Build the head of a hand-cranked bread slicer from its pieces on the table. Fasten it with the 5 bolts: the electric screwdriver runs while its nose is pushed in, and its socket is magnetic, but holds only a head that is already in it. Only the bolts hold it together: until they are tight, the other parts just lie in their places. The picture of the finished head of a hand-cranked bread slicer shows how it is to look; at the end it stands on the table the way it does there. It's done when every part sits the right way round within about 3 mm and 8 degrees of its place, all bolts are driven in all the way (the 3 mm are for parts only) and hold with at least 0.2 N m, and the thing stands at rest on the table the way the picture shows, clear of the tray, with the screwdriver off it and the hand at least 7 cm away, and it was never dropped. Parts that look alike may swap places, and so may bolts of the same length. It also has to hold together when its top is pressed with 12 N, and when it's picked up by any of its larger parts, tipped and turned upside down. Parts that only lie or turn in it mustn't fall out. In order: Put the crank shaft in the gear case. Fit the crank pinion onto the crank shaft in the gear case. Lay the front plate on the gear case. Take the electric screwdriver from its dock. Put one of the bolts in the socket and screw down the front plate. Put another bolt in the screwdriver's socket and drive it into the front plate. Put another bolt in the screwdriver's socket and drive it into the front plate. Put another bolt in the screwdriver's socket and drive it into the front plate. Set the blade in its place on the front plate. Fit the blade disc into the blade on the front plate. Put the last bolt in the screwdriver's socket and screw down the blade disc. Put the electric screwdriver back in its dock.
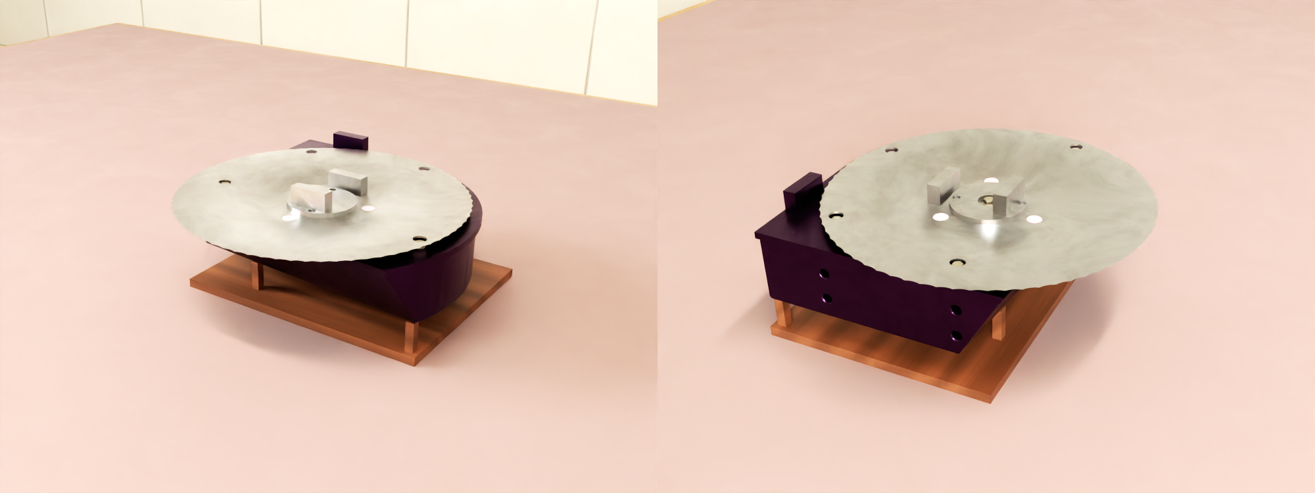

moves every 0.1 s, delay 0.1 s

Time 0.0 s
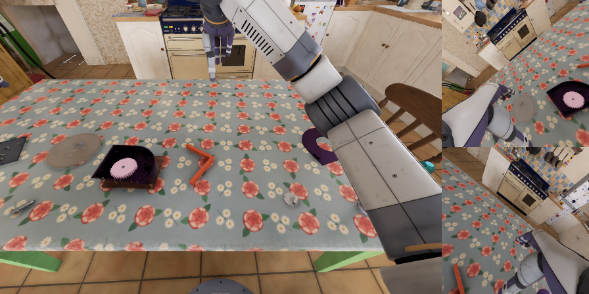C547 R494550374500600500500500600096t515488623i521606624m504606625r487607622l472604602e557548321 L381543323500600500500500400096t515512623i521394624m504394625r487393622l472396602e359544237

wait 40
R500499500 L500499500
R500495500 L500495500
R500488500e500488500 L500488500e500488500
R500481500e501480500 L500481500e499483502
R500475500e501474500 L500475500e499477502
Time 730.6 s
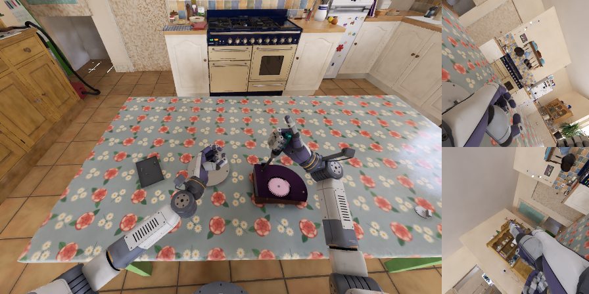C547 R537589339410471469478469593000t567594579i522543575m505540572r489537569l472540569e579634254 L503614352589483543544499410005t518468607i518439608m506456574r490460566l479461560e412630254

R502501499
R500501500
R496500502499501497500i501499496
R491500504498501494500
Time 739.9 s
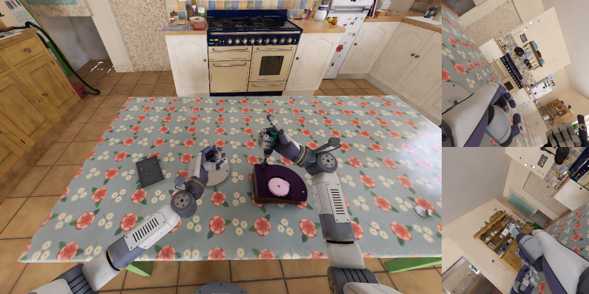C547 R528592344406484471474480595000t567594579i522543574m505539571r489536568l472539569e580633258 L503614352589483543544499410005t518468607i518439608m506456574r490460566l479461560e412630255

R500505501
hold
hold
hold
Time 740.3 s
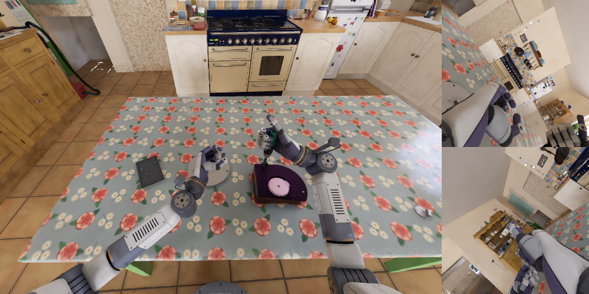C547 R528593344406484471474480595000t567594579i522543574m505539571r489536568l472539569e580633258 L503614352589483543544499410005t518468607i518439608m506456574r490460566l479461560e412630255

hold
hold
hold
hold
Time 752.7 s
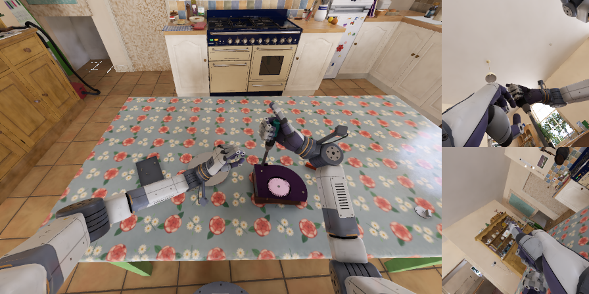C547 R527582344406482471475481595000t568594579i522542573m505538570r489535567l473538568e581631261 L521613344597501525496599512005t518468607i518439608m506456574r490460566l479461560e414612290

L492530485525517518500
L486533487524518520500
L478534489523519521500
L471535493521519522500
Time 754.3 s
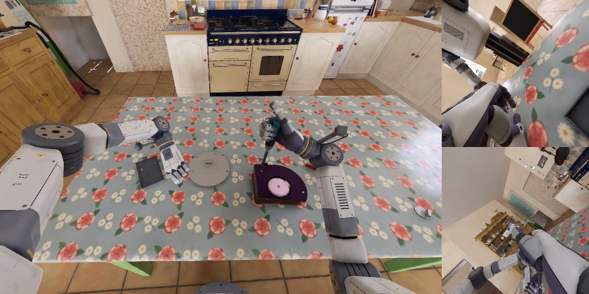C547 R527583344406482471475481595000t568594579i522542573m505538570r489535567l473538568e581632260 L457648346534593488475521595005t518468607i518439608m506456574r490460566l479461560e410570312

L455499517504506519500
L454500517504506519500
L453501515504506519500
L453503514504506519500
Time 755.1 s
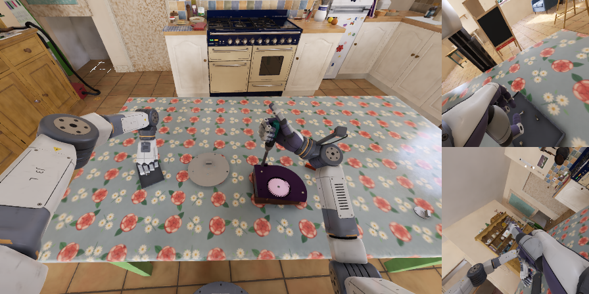C547 R527583344406483471475481595000t568594579i522542573m505538570r489535567l473538568e581631260 L419651359484599497486500599005t518468607i518439608m506456574r490460566l479461560e417566315

L500510501
L500503500
hold
hold
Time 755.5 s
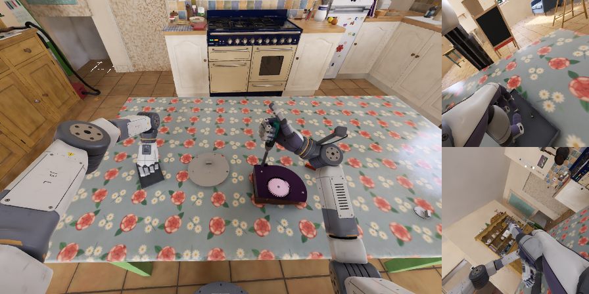C547 R527583344406483471475481595000t568594579i522542573m505538570r489535567l473538568e581631260 L418655359483599497486501599005t518468607i518439608m506456574r490460566l479461560e421571315

hold
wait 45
L501502498501499500500
L503505495501496500500
L505507494500495500500
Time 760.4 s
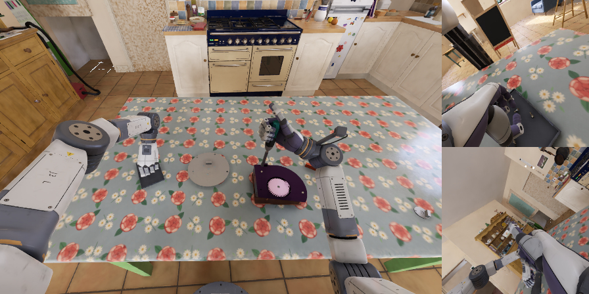C547 R527583344406482471475481595000t568594579i522542573m505538570r489535567l473538568e581631260 L419655359483599497485500599005t518468607i518439608m506456574r490460566l479461560e420570315

L505509496500495500500
L504509498
L501508498
L500505499
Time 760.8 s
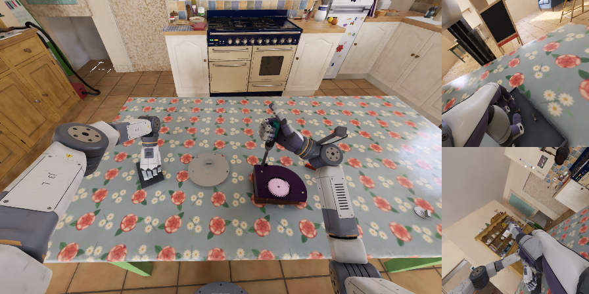C547 R527583344406482471475481595000t568594579i522542573m505538570r489535567l473538568e581631260 L421658357483598497479500598005t518468607i518439608m506456574r490460566l479461560e420572315

hold
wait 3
Lt499500500
L500501500
L500502500
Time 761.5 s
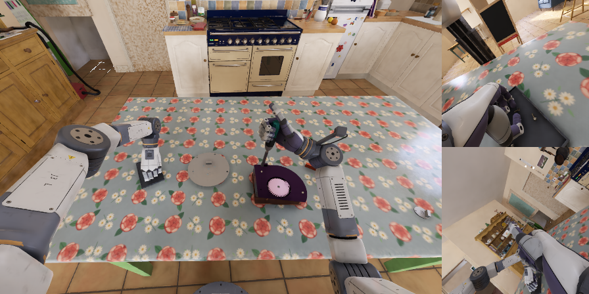C547 R527583344406483471475481595000t568594579i522542573m505538570r489535567l473538568e581631260 L421660357483599497479500598005t518467607i518439608m506456574r490460566l479461560e420573315

L500503500
hold
L500503499
hold
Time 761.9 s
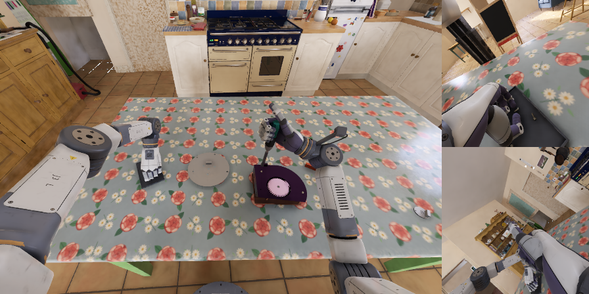C547 R527583344406482471475481595000t568594579i522542573m505538570r489535567l473538568e581631260 L420660357483599497479500598004t517467606i518439607m506456574r490460566l479461560e420574315

hold
Lt500497499i500502499m500500499r500500499l500500499
Lt501495498i501505498m500500497r500500497l500500497
L500503500t501495498l501500497
L500503500t501496499m500500497r500500497
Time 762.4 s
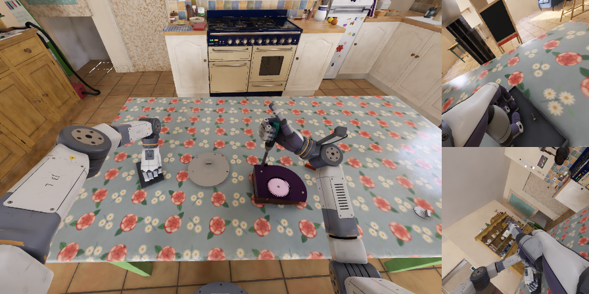C547 R527583344406482471475481595000t568594579i522542573m505538570r489535567l473538568e581631260 L420660357483599497479500598000t518464604i519442606m506456572r490460564l478461558e420574315

Li500502500m500500497r500500497l501499498
Lt500498500i500502500m500500497l501500498
L500503500t500498500m500500497r500500497l500500498
Lt500498500i500502500m500500497r500500497l500500498
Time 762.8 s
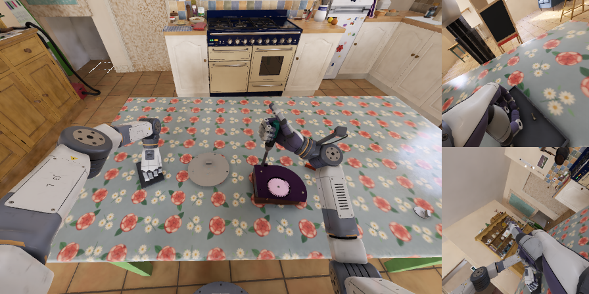C547 R527583344406482471475481595000t568594579i522542573m505538570r489535567l473538568e581631260 L420660357483599497479500598000t518461603i519445605m507456568r490460561l479460555e421574315

Lm500500497l500500498
Li500502500m500500497r500499497l500499498
Lt499498500l500499498
Lm500499498
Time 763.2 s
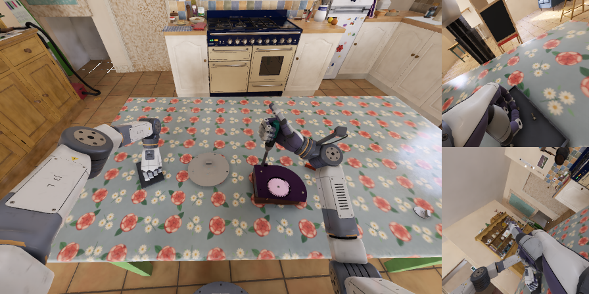C547 R527583344406482471475481595000t568594579i522542573m505538570r489535567l473538568e581631260 L420660357483599497479500598000t519460604i519446605m507456564r490460558l479460553e421574315

Li500502500r500499499l500499499
L500504499t500497500l500499499
Li500503500r500498499
hold
Le492513495
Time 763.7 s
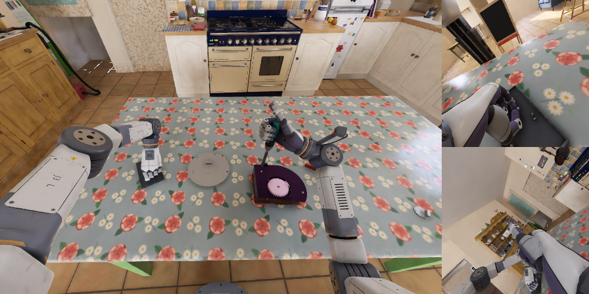C547 R527583344406482471475481595000t568594579i522542573m505538570r489535567l473538568e581631261 L420660357483599497479499598000t518460604i519446606m507455563r490458556l478458551e421574315

hold
L499501500t500496499i501504499r499499500
L499496500t500496498
L499491500t500497499i501503499
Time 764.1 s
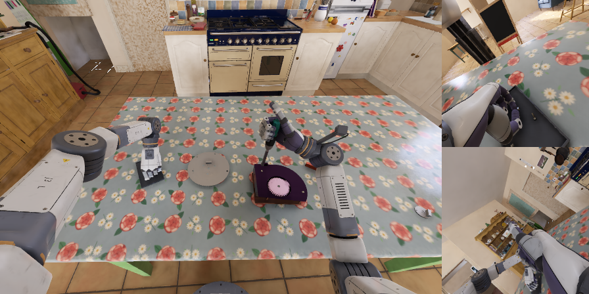C547 R527582344406482471475481595000t568594579i522542573m505538570r489535567l473538568e581631261 L421659357483599497479500598000t519460605i519446606m507455563r490457556l478458551e418576314

L500487499t500496498m500500501r500500501l500500501
L500489499i500504498
Lt500495498i500505498
Lt500494497i500505497
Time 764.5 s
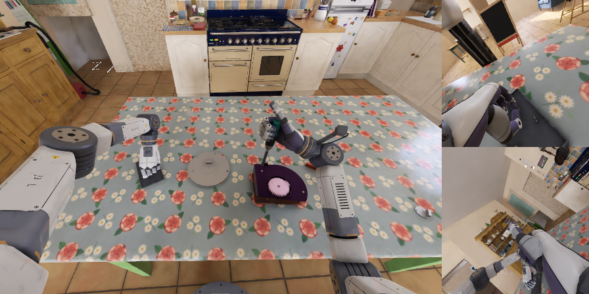C547 R527582344406483471475481595000t568594579i522542573m505538570r489535567l473538568e581631261 L420655357483599497479499598000t518459605i519446607m507455564r490457557l478458552e415572313

Lm500500499r500500499l501500499
Li501506497
hold
hold
hold
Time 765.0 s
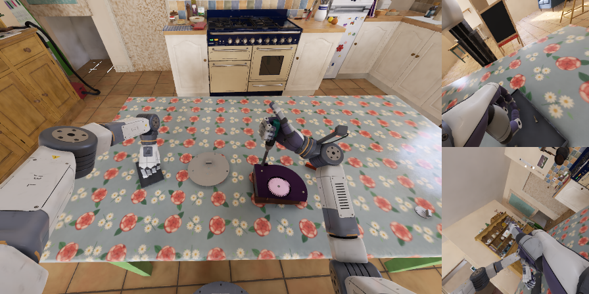C547 R527582344406483471475481595000t568594579i522542573m505538570r489535567l473538568e581631261 L420655357483599497479500598000t518459605i519447607m507455563r490457556l478458551e415572313

hold
hold
hold
Li501506496
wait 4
R496496499 L502496499500499500500
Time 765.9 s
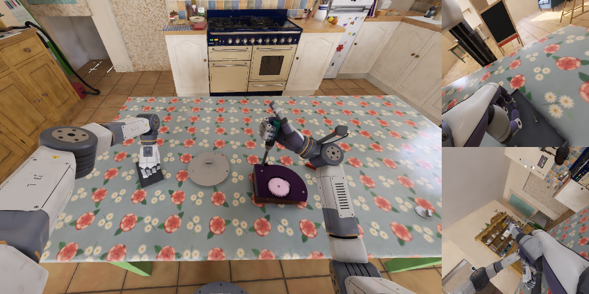C547 R527582344406482471475481595000t568594579i522542573m505538570r489535567l473538568e581631261 L420655357483599497479500598000t518459605i519447607m507455563r490457556l478458551e415572313

R488488498 L505487498500498499500
R480480496 L511482495499496496500
R475475495 L521486489499492493500t501494497
R472472495 L529493485498488490500
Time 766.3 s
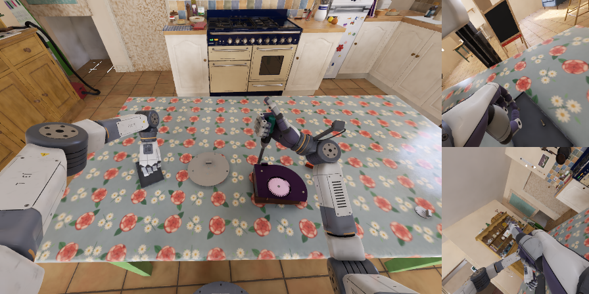C547 R521576343406483471475481595000t568594579i522542573m505538570r489535567l473538568e581631262 L424650355487599495475501597000t518459605i519447607m507455563r490457556l478458551e412569313

R469471497 L533497485497486489500
R468472498 L535500486496486489500
R468471499 L536501486496485489500
R468471499 L535501486495485489500
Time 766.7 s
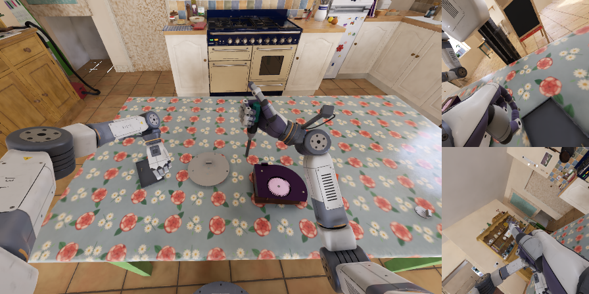C547 R508564342406483471474481595000t568594579i522542573m505538570r489535567l473538568e578629269 L439649349503599490457510590000t518459606i519447607m507455563r490457556l478458551e406569310

R467470498 L535501486495484489500
R466470496 L536502486494483489500
R468471495e494486525 L535502487492483489500
R468471495e499483527 L535502488491482489500
